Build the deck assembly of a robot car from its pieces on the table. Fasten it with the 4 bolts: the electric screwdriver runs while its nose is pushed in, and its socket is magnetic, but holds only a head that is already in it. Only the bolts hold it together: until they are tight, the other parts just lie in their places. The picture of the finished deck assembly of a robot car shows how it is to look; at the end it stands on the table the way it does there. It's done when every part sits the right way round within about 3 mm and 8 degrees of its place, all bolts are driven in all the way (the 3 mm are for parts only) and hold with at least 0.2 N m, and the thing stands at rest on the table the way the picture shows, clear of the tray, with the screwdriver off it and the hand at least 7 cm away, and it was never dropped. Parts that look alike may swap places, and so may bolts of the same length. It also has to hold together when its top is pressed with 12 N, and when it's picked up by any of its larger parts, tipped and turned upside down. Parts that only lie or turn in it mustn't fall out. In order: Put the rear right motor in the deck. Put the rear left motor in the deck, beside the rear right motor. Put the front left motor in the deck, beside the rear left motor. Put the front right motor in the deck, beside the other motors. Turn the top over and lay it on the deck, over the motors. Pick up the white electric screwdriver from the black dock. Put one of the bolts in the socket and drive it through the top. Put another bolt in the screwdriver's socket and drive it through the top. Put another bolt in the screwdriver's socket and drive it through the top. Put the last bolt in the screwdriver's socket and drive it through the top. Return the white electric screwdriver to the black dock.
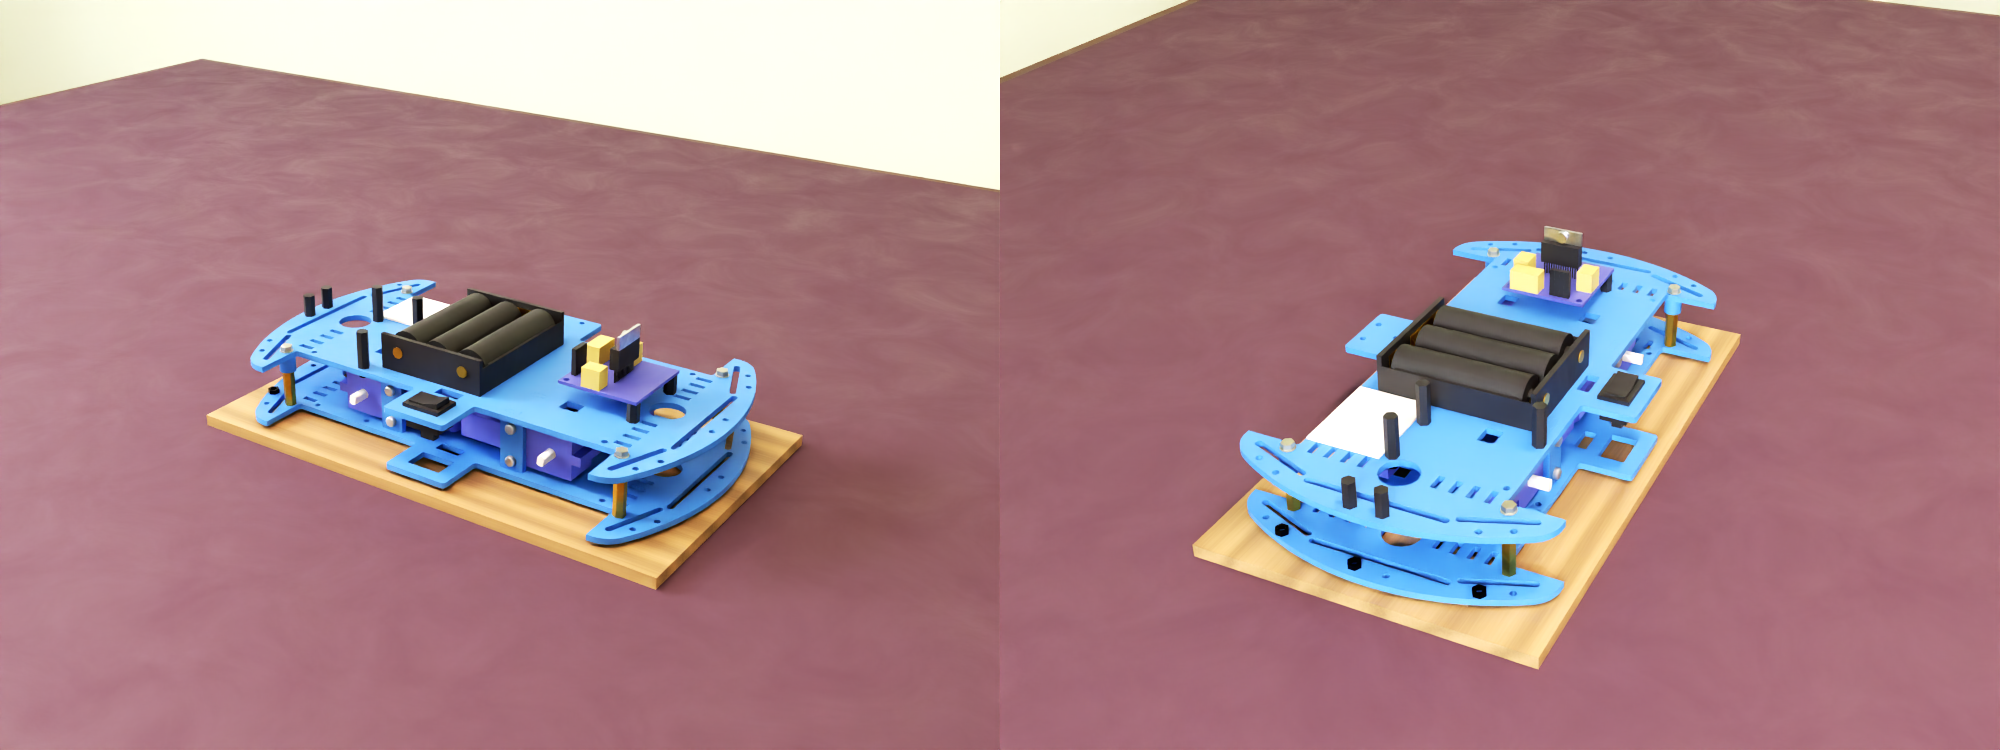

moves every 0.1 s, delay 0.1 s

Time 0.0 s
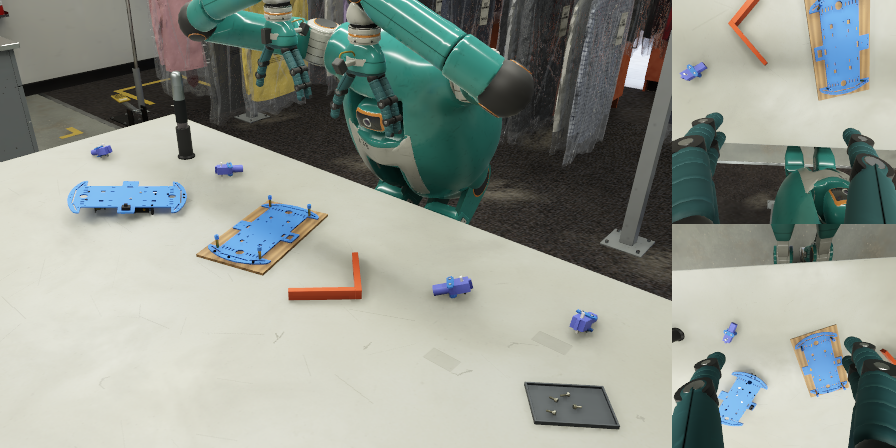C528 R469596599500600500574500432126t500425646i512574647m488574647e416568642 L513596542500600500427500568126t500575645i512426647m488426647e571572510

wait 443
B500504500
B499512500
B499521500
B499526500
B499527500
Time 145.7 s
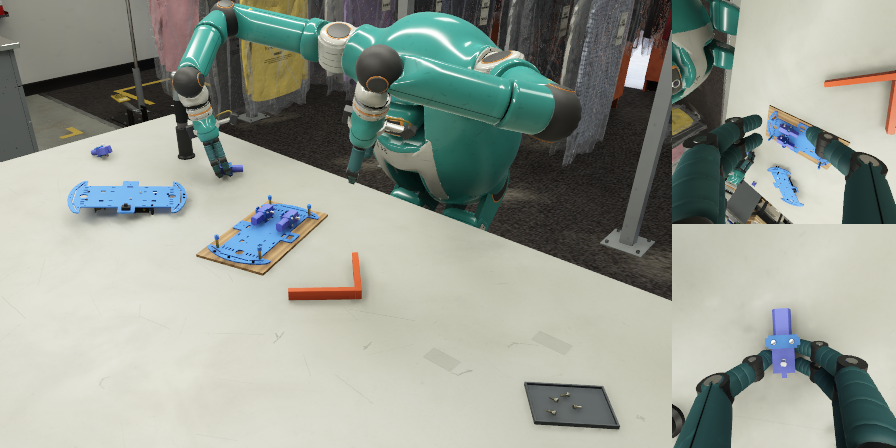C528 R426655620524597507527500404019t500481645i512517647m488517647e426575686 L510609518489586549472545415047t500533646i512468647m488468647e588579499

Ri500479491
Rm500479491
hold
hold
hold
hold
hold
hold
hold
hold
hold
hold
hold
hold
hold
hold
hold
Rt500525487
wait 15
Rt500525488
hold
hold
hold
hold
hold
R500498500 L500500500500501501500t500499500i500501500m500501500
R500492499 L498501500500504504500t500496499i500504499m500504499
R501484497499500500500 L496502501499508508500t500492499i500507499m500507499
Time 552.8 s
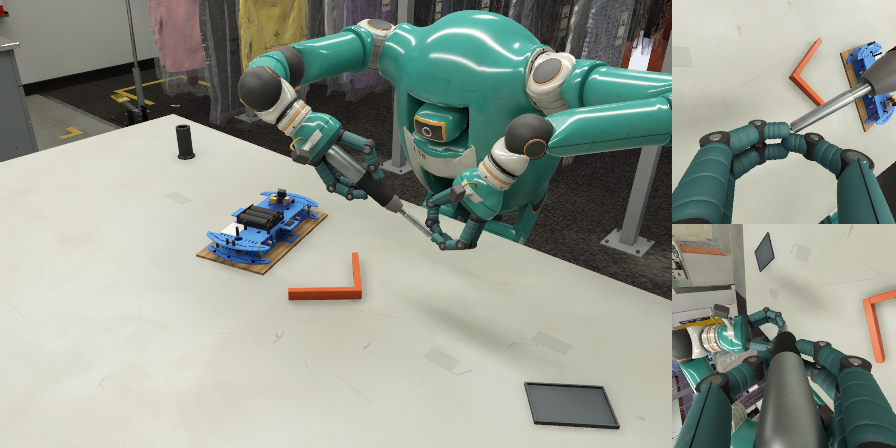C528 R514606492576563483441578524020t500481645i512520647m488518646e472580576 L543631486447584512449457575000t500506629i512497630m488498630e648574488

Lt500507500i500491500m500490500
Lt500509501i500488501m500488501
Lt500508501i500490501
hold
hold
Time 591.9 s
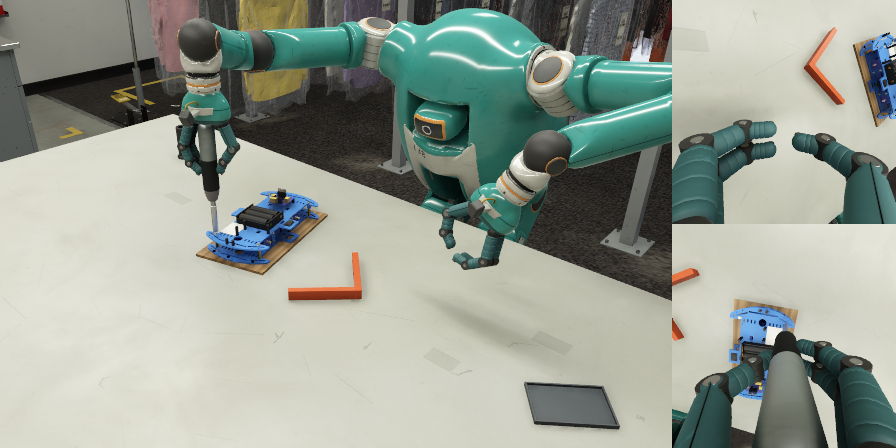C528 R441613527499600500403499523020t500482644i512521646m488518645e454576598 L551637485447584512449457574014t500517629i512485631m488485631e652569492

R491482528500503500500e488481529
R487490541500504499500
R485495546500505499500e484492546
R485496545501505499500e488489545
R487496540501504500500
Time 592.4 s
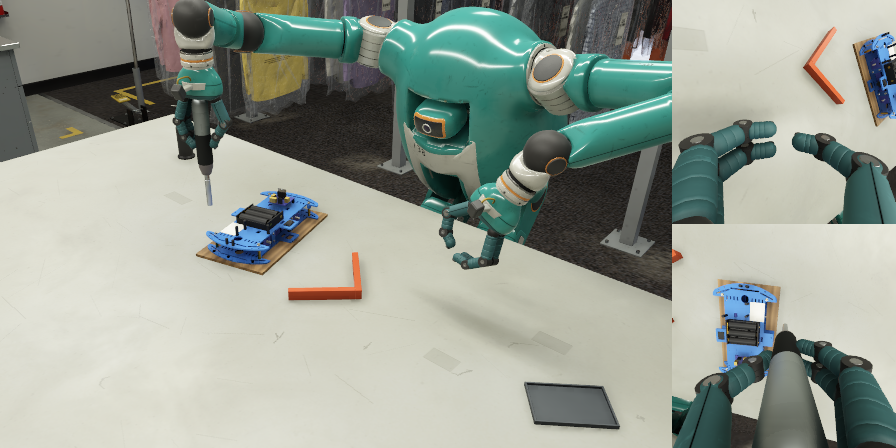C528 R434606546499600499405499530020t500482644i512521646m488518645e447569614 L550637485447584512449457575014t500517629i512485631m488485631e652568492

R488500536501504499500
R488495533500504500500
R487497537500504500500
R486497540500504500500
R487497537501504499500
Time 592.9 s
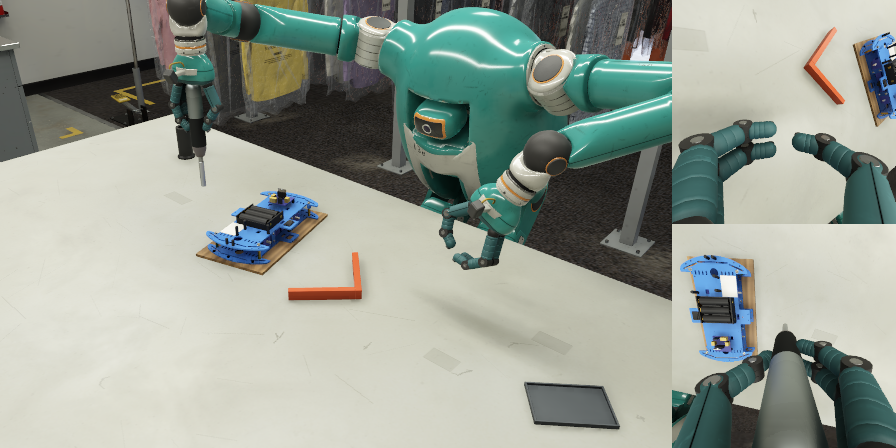C528 R426605568499600500408499538020t500482644i512521646m488518645e444567638 L551637485447584512449457575014t500517629i512485631m488485631e652568492

R490496532501504499500
R490496535500504500500
R487496540500504500500e506492535
R487496538501504500500
R489496533501504500500
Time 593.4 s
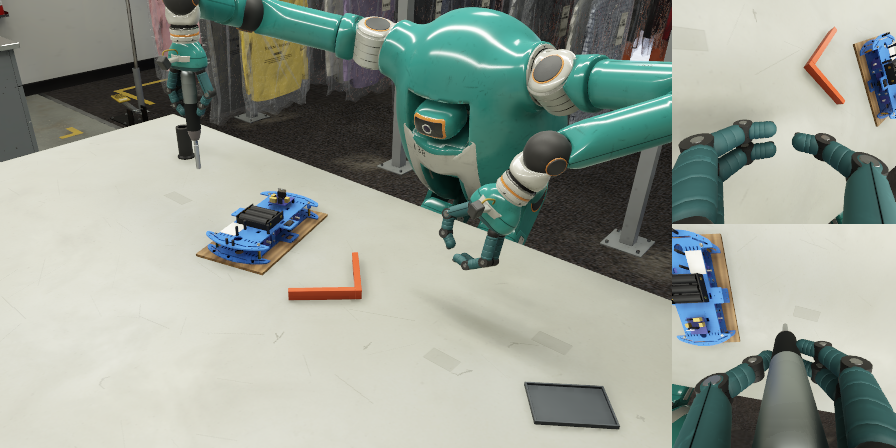C528 R420604586499600500410499544020t500482644i512521646m488518645e445565652 L551637485447584512449457575014t500517629i512485631m488485631e652569492

R489496534500504500500
R487496538500504500500
R487496539501504500500
R487497537501504500500
R488496534500504500500
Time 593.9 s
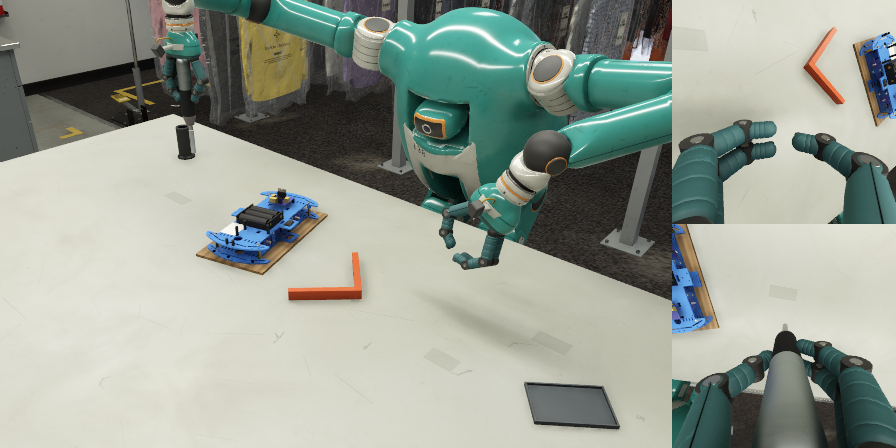C528 R413602607499600501414499552020t500482644i512521646m488518645e451561669 L551637485447584512449457575014t500517629i512485631m488485631e652569492

R489496533500504500500
R488496536500504500500
R486496539501504500500
R487496536501504500500
R488497532500503500500
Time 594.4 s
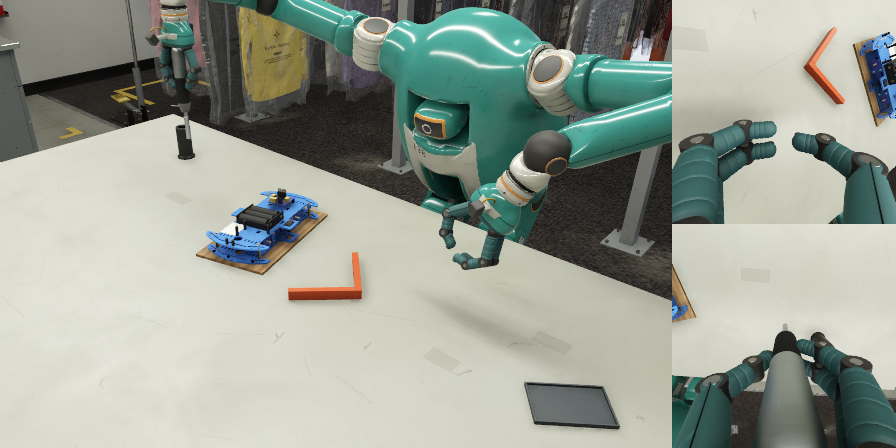C528 R406600627500600501418499558020t500482644i512521646m488518645e456559679 L551637485447584512449457575014t500517629i512485631m488485631e652569492

R487497535500504500500
R486496542501505500500
R485495544501505500500
R486495541500504500500
R489495531500503500500
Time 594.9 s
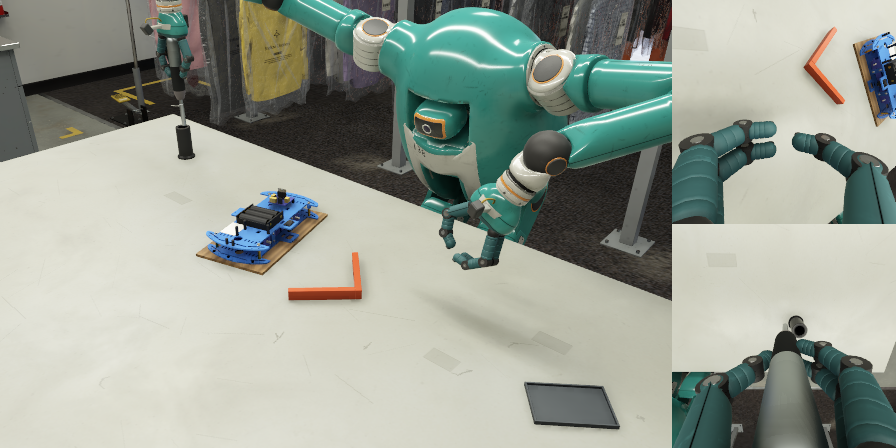C528 R398599648501600501423500564020t500482644i512521646m488518645e461557684 L551637485447584512449457575014t500517629i512485631m488485631e652569492

R493496521501502500500
R497497511
R499498504500501501500
R500499500
hold
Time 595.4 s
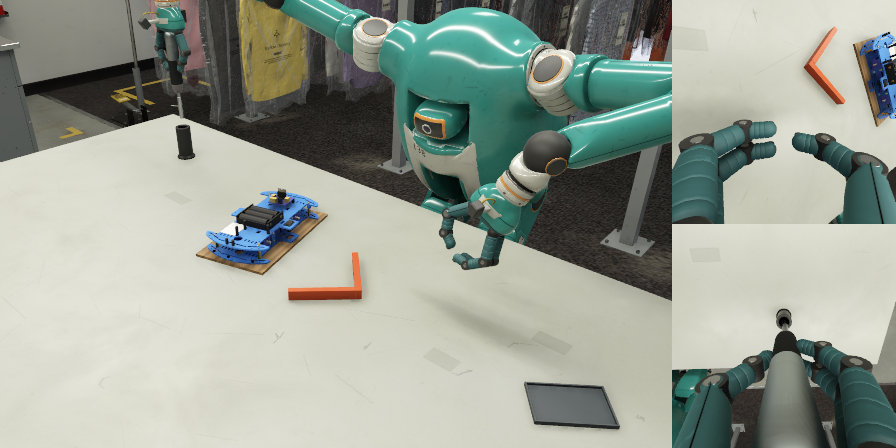C528 R396598654500600501425499566020t500482644i512521646m488518645e461556685 L551637485447584512449457575014t500517629i512485631m488485631e652569492

hold
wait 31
R501502500
R501509499499500500500
R500516500
R500521500499500501500
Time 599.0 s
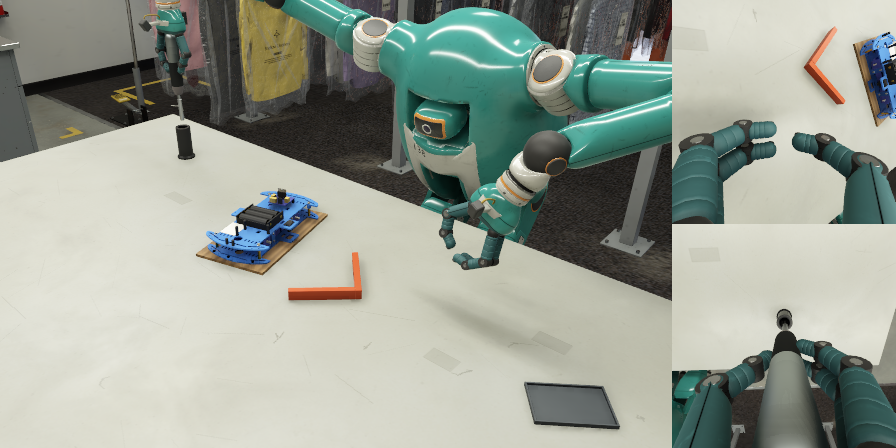C528 R396600654500600501425499566020t500482644i512521646m488518645e462556686 L551637485447584512449457575014t500517629i512485631m488485631e652569492

R500525500
R500527500499500500500
R500528500
R501527500
R501522500
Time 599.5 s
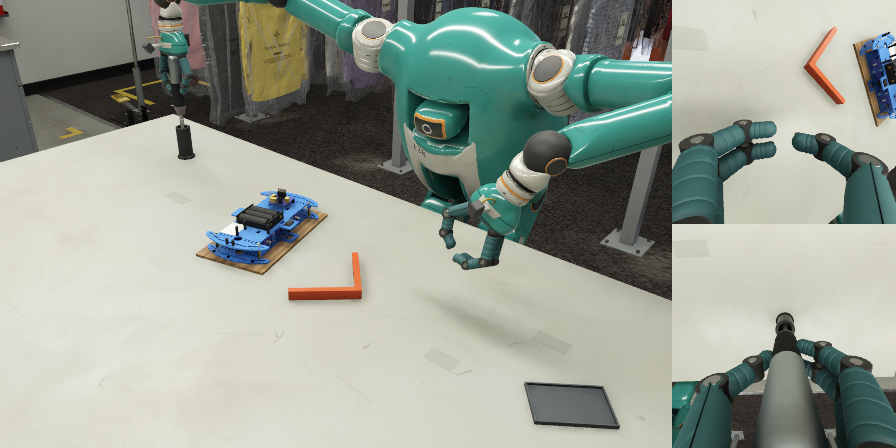C528 R396616654500600500425500566020t500482644i512521646m488518645e463556687 L551637485447584512449457575014t500517629i512485631m488485631e652569492

R501514500
R500508500
R500506500
R500506500
R501505500
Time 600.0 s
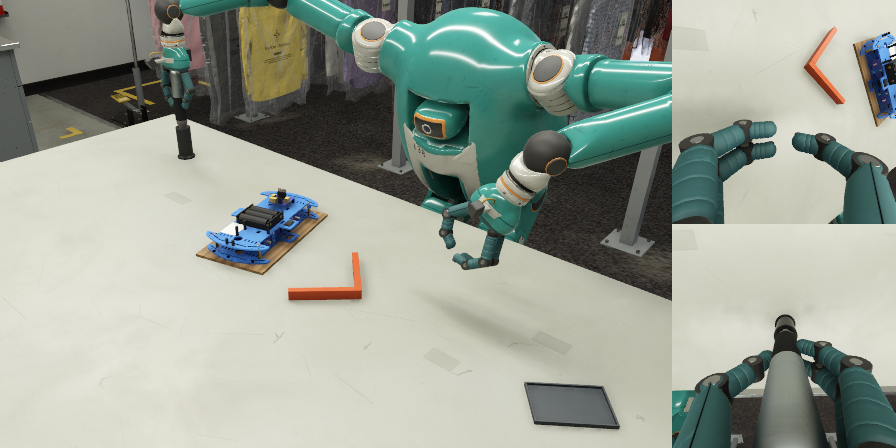C528 R396622654500600499425500566020t500482644i512521646m488518645e463556687 L551637485447584512449457575014t500517629i512485631m488485631e652569492

R501503500
R501501500
hold
R500501500
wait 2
R500502500t500522490i500480493m500483494
Rt500510497i500491498m500493498
Rt500499500i500501500m500501500
Rt500498500i500502500m500502500
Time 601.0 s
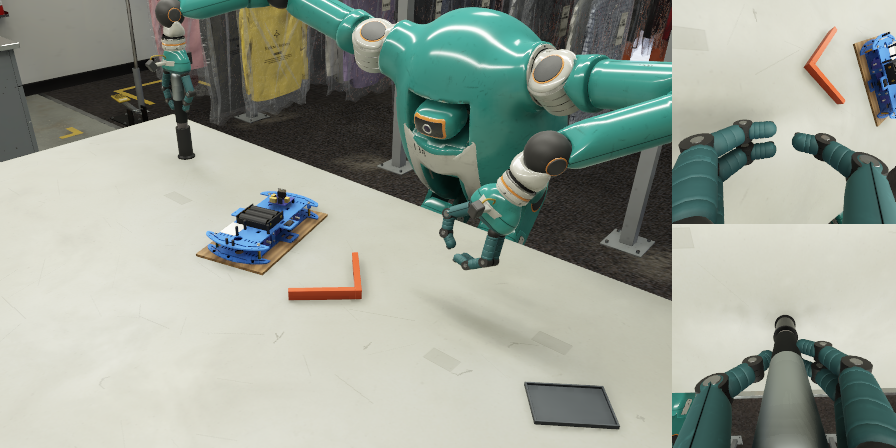C528 R396624654499600499425500566021t500481645i512521647m488518646e463556687 L551637485447584512449457575014t500517629i512485631m488485631e652569492

Rt500497500i500503500m500503500
Rt500497500i500503500m500504500
Rt500489500i500510499m500512500
Rt500482501i500517500m500519501
R500502500i500514500
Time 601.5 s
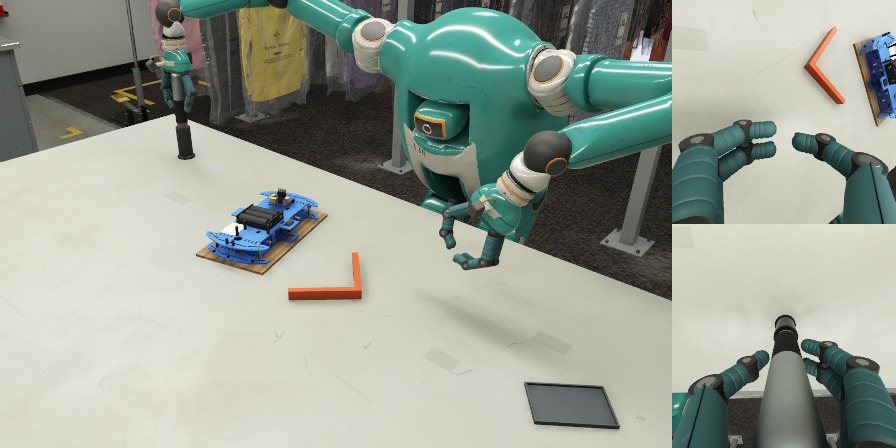C528 R397624654500600500425500566045t500469645i512532646m488530646e463556687 L551637485447584512449457575014t500517629i512485631m488485631e652569492

Rt500490500i500508500
hold
Rm500501500
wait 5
R500497500
R500489500
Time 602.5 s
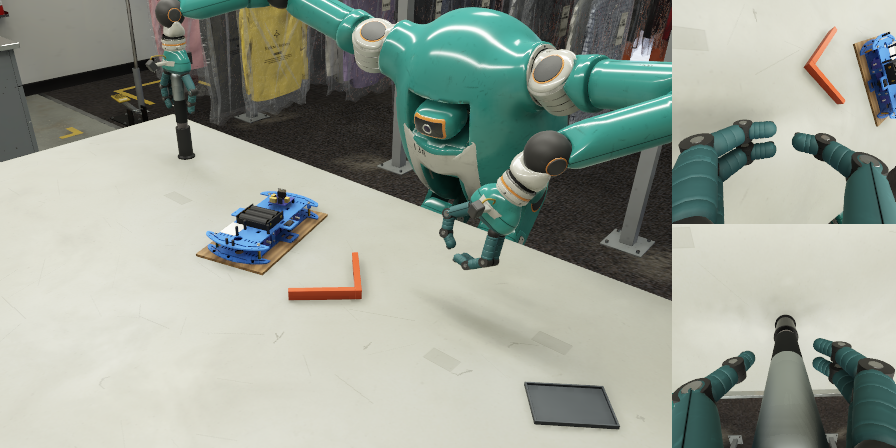C528 R397624654500600500425500566063t500459645i512540647m488540647e463556687 L551637485447584512449457575014t500517629i512485631m488485631e652569492

R500478500e502501502
R501469500
R501462500
R500459500
R499460499
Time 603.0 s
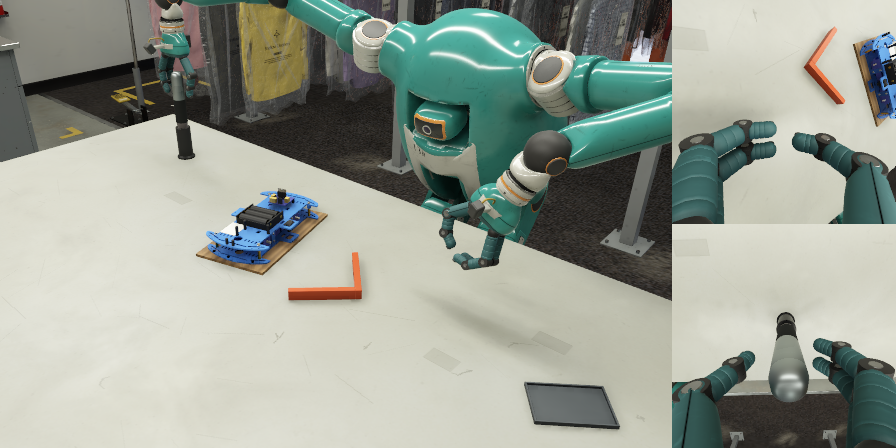C528 R397608654499600499425500566063t500459645i512540647m488540647e464556687 L551637485447584512449457575014t500517629i512485631m488485631e652569492

R499463499
R500472500
R500482500
R500491500
R500497500
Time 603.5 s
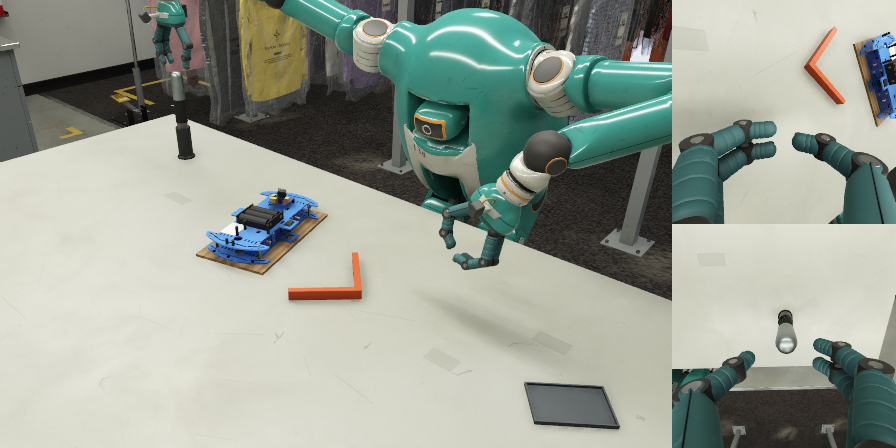C528 R397594653500600499425500566063t500459645i512540647m488540647e461556685 L551637485447584512449457575014t500517629i512485631m488485631e652569492

hold
hold
hold
hold
hold
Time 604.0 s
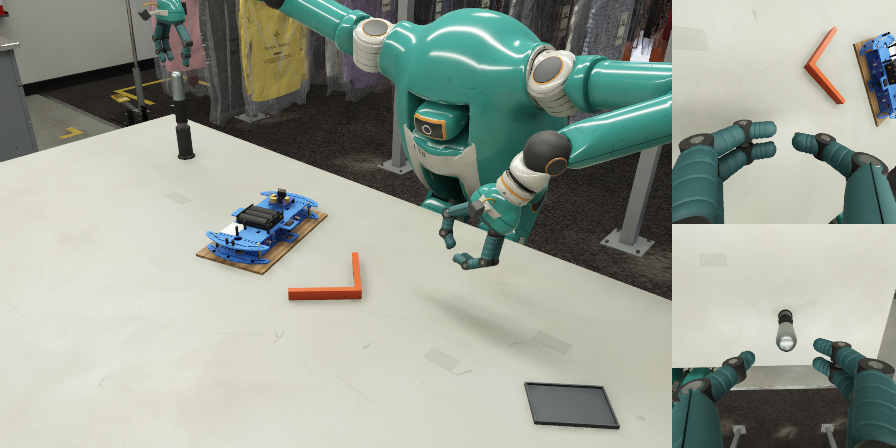C528 R397593653500600499425500566063t500459645i512540647m488540647e461556685 L551637485447584512449457575014t500517629i512485631m488485631e652569492

hold
hold
hold
hold
hold
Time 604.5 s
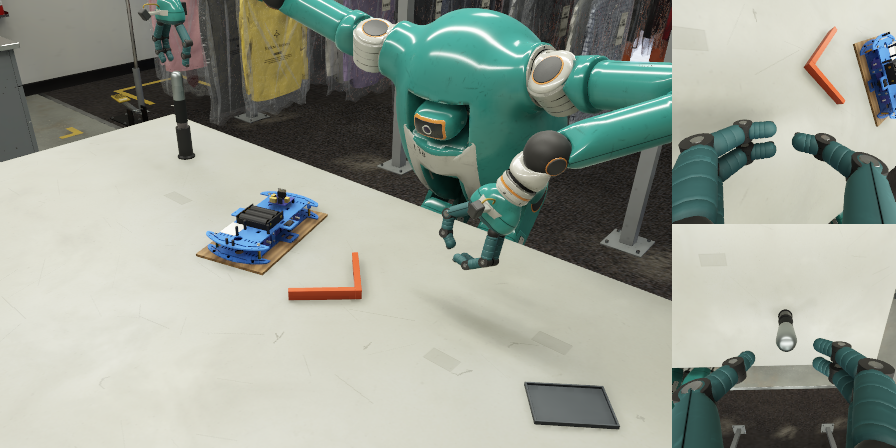C528 R397593653500600500425500566063t500459645i512540647m488540647e461556685 L551637485447584512449457575014t500517629i512485631m488485631e652569492

done
